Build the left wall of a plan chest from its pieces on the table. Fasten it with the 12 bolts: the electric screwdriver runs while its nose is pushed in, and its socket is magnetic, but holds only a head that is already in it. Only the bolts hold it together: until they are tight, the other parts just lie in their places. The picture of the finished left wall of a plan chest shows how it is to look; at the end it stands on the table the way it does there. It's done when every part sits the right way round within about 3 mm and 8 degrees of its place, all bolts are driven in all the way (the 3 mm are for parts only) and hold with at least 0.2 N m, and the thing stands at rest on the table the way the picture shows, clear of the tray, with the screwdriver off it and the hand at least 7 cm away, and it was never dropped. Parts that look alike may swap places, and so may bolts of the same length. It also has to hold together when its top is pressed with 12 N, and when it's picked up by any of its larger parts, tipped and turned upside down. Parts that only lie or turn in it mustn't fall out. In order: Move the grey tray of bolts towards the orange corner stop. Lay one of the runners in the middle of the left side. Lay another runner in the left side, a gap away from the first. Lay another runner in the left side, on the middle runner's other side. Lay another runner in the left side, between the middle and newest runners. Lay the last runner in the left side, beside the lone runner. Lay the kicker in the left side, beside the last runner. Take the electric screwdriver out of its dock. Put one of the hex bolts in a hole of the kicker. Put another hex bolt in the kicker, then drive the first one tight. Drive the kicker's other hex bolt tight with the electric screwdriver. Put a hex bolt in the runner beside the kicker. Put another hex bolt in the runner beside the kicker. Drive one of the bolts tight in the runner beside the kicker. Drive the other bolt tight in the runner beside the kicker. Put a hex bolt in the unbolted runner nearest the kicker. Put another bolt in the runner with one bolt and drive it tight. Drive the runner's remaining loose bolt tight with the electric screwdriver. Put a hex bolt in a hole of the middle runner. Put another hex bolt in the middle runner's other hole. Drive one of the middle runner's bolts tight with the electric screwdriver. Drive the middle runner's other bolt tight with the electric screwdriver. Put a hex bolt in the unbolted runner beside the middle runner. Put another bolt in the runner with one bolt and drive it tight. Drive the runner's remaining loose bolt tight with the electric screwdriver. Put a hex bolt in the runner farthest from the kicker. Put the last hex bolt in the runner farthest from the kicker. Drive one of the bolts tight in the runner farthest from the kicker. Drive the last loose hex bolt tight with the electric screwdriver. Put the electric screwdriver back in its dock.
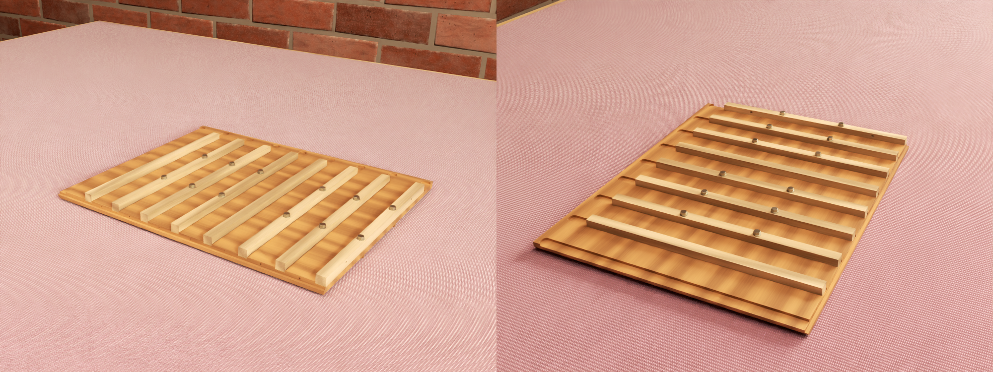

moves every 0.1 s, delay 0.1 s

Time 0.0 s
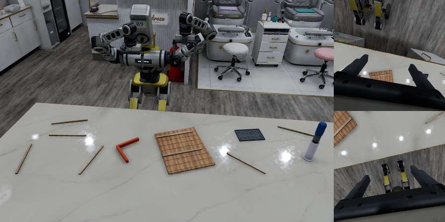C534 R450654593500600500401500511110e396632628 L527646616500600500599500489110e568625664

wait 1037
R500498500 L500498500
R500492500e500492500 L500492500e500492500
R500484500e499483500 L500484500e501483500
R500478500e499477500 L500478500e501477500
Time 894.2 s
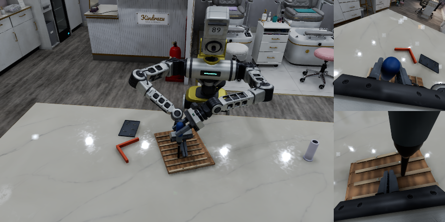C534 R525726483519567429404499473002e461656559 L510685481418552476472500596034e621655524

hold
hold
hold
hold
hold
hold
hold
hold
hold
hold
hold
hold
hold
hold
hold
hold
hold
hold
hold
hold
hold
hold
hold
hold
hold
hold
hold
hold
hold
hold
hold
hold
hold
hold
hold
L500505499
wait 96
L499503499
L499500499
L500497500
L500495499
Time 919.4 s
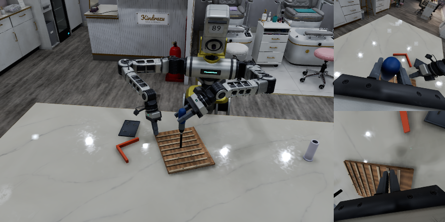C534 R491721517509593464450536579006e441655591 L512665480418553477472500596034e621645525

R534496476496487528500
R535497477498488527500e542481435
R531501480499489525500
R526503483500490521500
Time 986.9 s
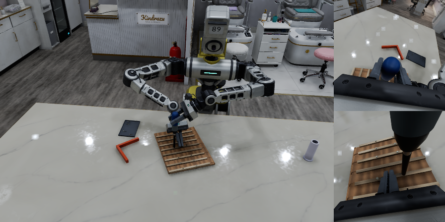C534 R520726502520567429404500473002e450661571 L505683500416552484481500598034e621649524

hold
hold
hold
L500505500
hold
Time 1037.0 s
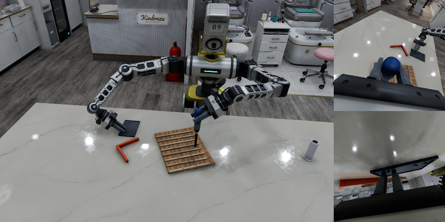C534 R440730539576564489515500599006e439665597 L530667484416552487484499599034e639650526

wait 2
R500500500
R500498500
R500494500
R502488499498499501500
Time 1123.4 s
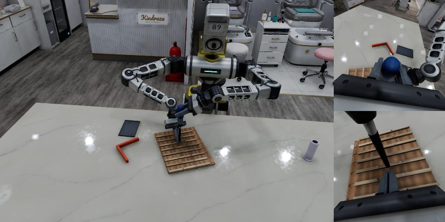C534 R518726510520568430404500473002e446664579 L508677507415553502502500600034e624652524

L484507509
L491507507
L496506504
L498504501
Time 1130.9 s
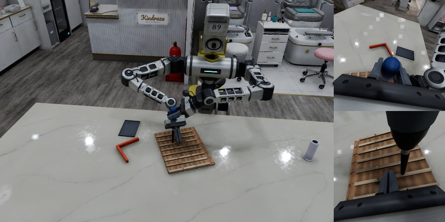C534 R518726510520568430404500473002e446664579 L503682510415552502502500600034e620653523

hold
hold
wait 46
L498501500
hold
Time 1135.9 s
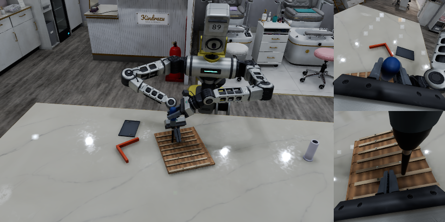C534 R518726510520568430404500473002e446664579 L502682510415553502502500600034e620653524

L497500501
L497500500
hold
hold
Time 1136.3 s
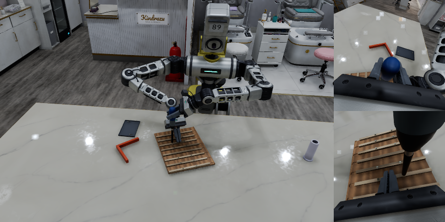C534 R518726510520568430404500473002e446664579 L502682510415553501502500600034e619653524

hold
L500500500
hold
L501500499
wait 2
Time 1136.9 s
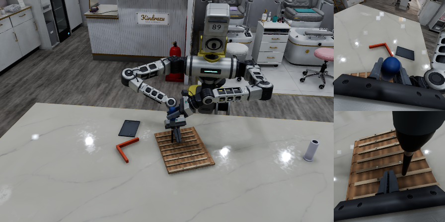C534 R518726510520568430404500473002e446664579 L502682510415553502502500600034e620653524

hold
hold
hold
hold
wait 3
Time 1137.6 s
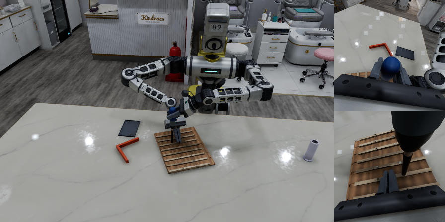C534 R518726510520568430404500473002e446664579 L502682510415553502502500600034e620653524

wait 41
L500500500
L500501500
L501502499
L501502499
L500503499
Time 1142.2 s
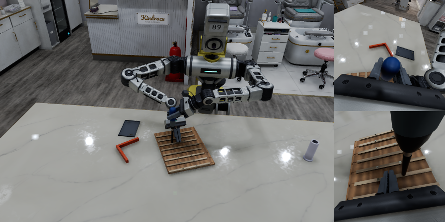C534 R518726510520568430404500473002e446664579 L502682510415552502502500600034e620654523

L499504499
L499505500
L500506500
L500506500
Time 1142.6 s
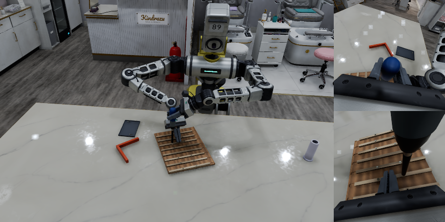C534 R518726510520568430404500473002e446664579 L502683510415552502502500600034e620654523

hold
hold
hold
hold
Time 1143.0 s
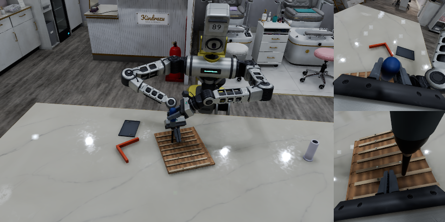C534 R518726510520568430404500473002e446664579 L502683510415552502502500600034e620654523

L499506500
hold
hold
hold
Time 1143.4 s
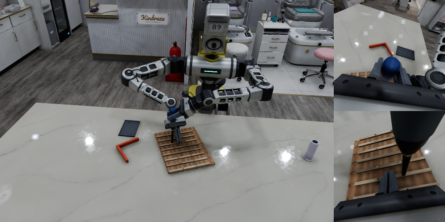C534 R518726510520568430404500473002e446664579 L502683510415552501502500600034e620654523

hold
hold
L499506499
L500506499
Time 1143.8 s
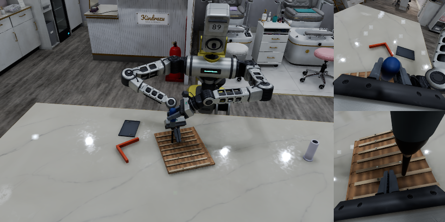C534 R518726510520568430404500473002e446664579 L502683510415552502502500600034e620654523

hold
hold
hold
hold
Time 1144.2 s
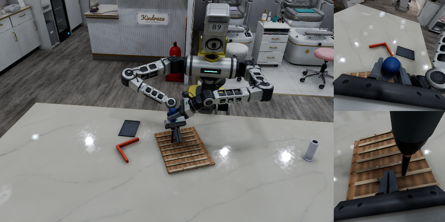C534 R518726510520568430404500473002e446664579 L502683510415552502502500600034e620655523

hold
L499505499
hold
L499505499
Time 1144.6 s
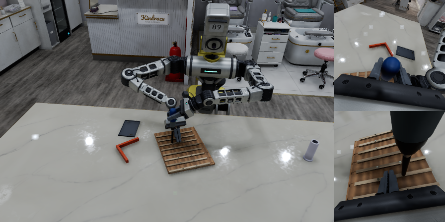C534 R518726510520568430404500473002e446664579 L502684510415552502502499600034e620655523

hold
hold
L500506499
hold
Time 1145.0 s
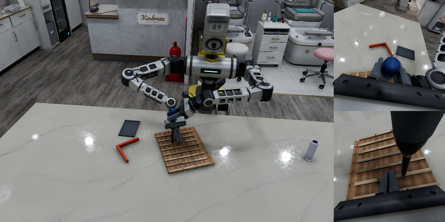C534 R518726510520568430404500473002e446664579 L502684510415552502502499600034e620655523

hold
L499505500
hold
hold
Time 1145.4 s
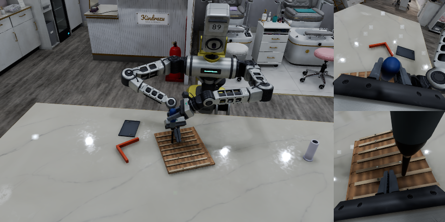C534 R518726510520568430404500473002e446664579 L502684510415552502502500600034e620655523

L500505499
hold
hold
L499506500
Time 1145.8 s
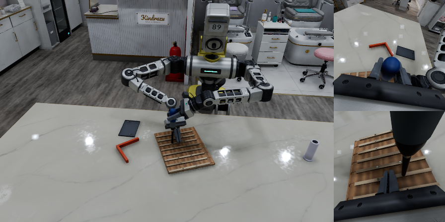C534 R518726510520568430404500473002e446664579 L502684510415552502502499600034e620655523

hold
hold
L500505500
hold
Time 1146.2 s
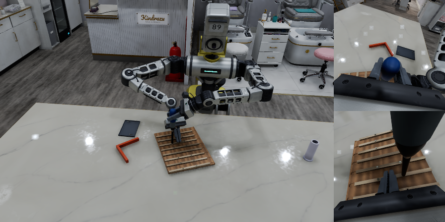C534 R518726510520568430404500473002e446664579 L502684510415552502502500600034e620655523

hold
L499506499
hold
hold
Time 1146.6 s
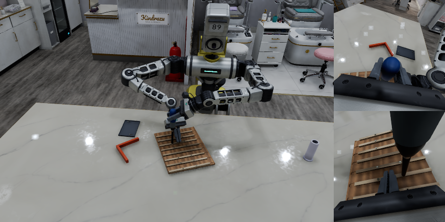C534 R518726510520568430404500473002e446664579 L502684510415552502502500600034e620655523

hold
hold
L500505500
hold
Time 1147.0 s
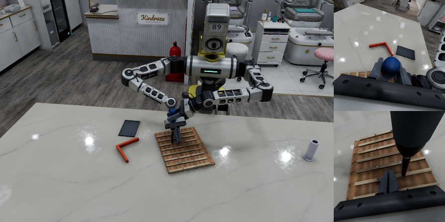C534 R518726510520568430404500473002e446664579 L502684510415552501501499600034e620655523

L500506500
hold
hold
hold
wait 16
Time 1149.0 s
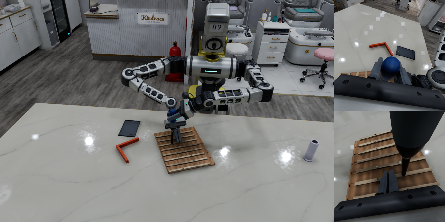C534 R518726510520568430404500473002e446664579 L502685510415552502502500600034e620655523

hold
hold
hold
hold
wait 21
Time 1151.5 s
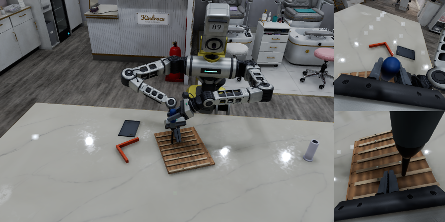C534 R518726510520568430404500473002e446664579 L502685510415552502502500600034e620655523

hold
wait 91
L500504500
L499502500
L499500499
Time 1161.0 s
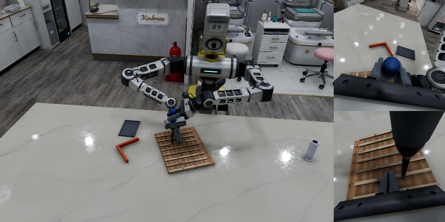C534 R518726510520568430404500473002e446664579 L502684510415552502502500600034e620655523

L499498499
L500495499
L500490500
R499504502 L501485500
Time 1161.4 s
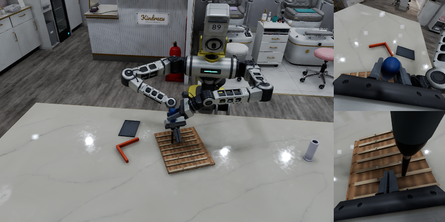C534 R518726510520568430404500473002e446664579 L502682510415552502502499600034e620654523

R499502502 L501488500
R499499501 L500488498
R498493500502501499500 L501483495
R496487501502502497500 L502477490
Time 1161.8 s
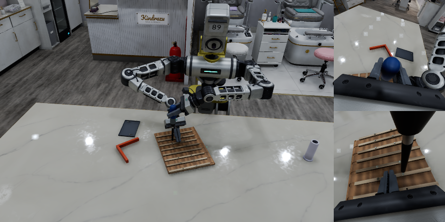C534 R517725511520569431404501473002e446663579 L503676509415553502502500600034e620651524

R492485502504504493500 L504474483500499500500
R487486502506506488500 L504476478
R481490503509509483500 L504481478
R476494504511511480512 L504487481
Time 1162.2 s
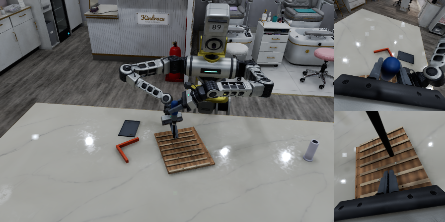C534 R512720512526572435403520484002e442659588 L504666500415553501501500600034e618649524

R473497504513512478500 L504492487500499500500
R471499504515513478500 L503496492
R470500504516514478500
R471501505516514478500
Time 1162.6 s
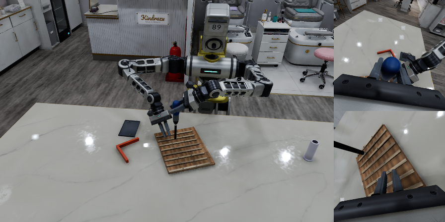C534 R499719513538574445414551510014e438658601 L506664496415553500500500600034e617649524

R472501507517514479500
R473501508519514479500
R473501508520514480500
R472501509520514481500
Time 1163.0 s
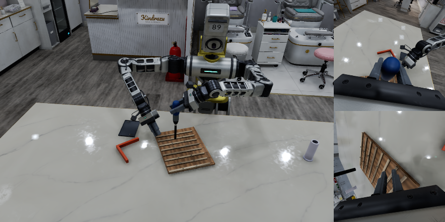C534 R486719516551574456439567543014e438659607 L505664497415553500500500600034e617649524

R472501510521514482500
R471501510522514484500
R471501511523513485500
R471501512523513485500
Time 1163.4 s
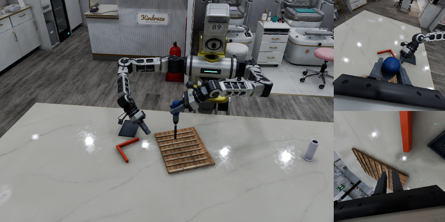C534 R473720521561573469468559574014e438660608 L505664497415553500500500600034e618649524

R471500514524513486500
R472500515524513487500
R471500515525513489500
R471502514524511490500e502498485
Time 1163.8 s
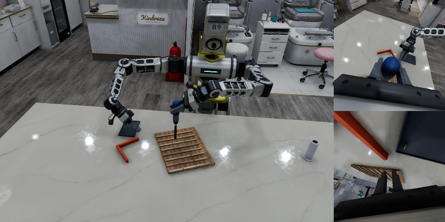C534 R460720527570569482495531595014e438660605 L505664497415553500500500600034e618649524

R475505512521509491500
R480508510518508494500
R486510507513506496500
R491510504508503497500
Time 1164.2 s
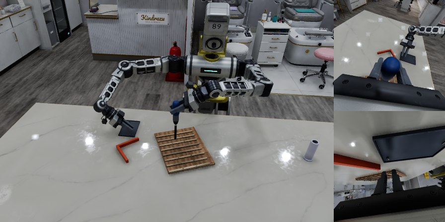C534 R451722532576565491509504600014e439661598 L505664496415553500500500600034e618648524

R495511502504501499500
R498509501
R500506500 L500499500
R500503499
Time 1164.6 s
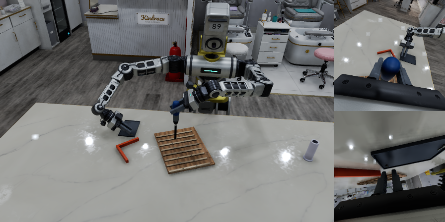C534 R450726532576564492510500600014e440663595 L505664496415553500500500600034e618648524

hold
hold
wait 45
R500501500501501500500
R499503500500502500500
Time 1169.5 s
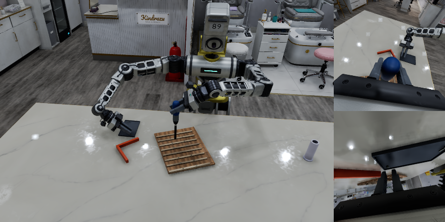C534 R450726532576564492510500600014e440663595 L505664496415553500500500600034e618648524

R499506499500503500500
R500506499
R501505500500501500500
R501503502
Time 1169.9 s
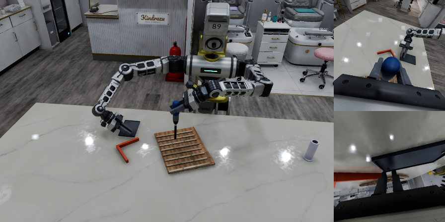C534 R450729532576564490513500599014e440664595 L505664496415553500500500600034e618648524

R500500504500500500495
hold
hold
R501500500
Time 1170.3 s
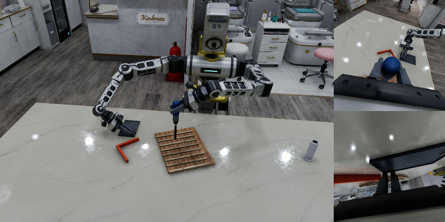C534 R450729533576564490513500599009e440664596 L505664496415553500500500600034e618648524

hold
R500502500
R499503500
R500503500
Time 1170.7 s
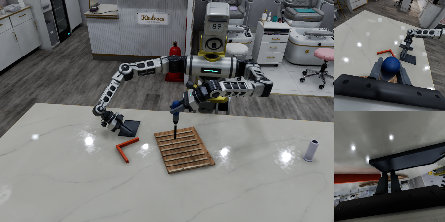C534 R450729533576564490513500599009e440664596 L505664496415553500500500600034e618648524

R500501500500500500491
hold
hold
hold
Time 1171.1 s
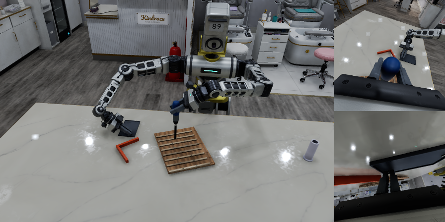C534 R450730532576564490513500599006e440664595 L505664496415553500500500600034e618648524

R500500501
R500498501
R500495500
R502489500499500501500
R505485500498500503500
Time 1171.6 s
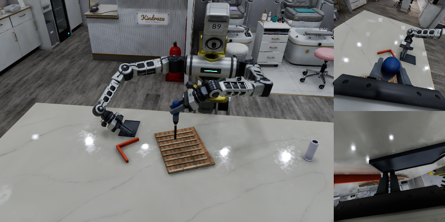C534 R450728533576565490513500599006e439663597 L505664496415553500500500600034e618648524

R511483497497499508500
R519484495495497513500
R527489492493496518500
R533495491492495522500
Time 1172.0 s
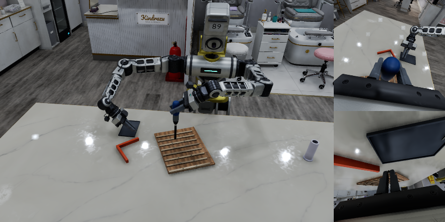C534 R458722531563577487508510599006e438659606 L505664496415553500500500600034e617649524

R537498490492494526500
R539499490491493529500
R539500490492492529500
R539500490494492529500e505488468
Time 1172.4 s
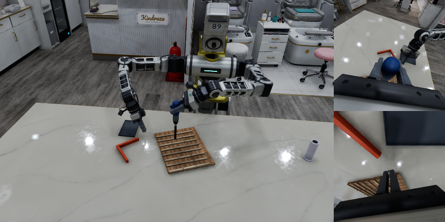C534 R475721526528594481491523597006e438657605 L505664496415553500500500600034e617649524

R539499491496491530500
R539497493497491530500
R539496493498492530500
R537495491500492530500e541480427
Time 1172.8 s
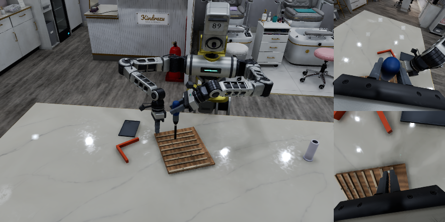C534 R492720523487596477468518593006e445650580 L505664496415553500500500600034e618648524

R534498492501493527500
R530502494502494523500
R523506496502496517500
R516508497501497511500
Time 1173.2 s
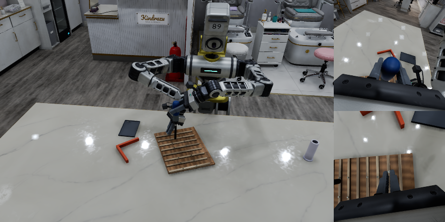C534 R504720520458588476457504590006e462646560 L505664496415553500500500600034e617648524

R509508499501498506500
R503507500
R500505500
R500503500
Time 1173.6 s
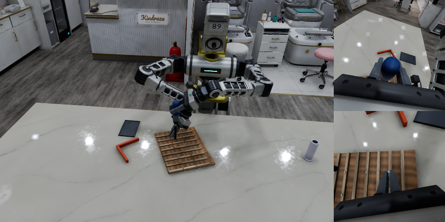C534 R507723520452584476455500589006e471648552 L505664496415553500500500600034e617648524

hold
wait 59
R500501500
R500503501
R501504501
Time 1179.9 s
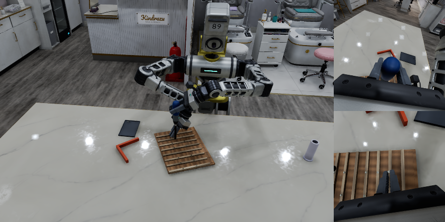C534 R507724520452584476455500589006e471648552 L505664496415553500500500600034e618648524

hold
R500502500
hold
R500501500
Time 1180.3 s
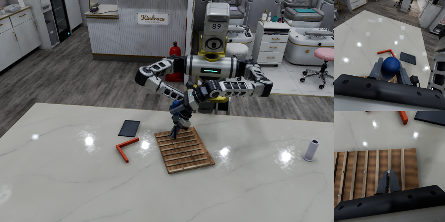C534 R507725520452584476455500589006e471649552 L505664496415553500500500600034e618648524

R500501501
hold
R500501501
hold
